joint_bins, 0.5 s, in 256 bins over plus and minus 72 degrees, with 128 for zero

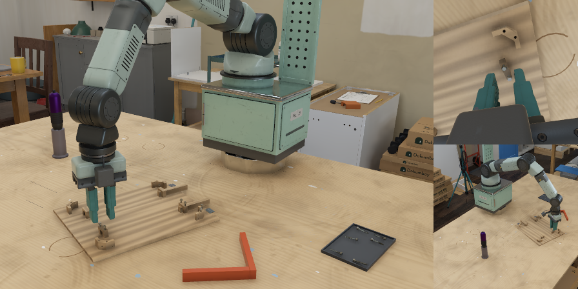R joints 4 63 9 80 -14 39 -54, 568 -24 59, 0 -1 -100, 90 -43 0, 23. Camera 1094 614 485, -78 -53 -33, -57 82 2

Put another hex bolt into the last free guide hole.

130 128 131 128 126 128 120 62
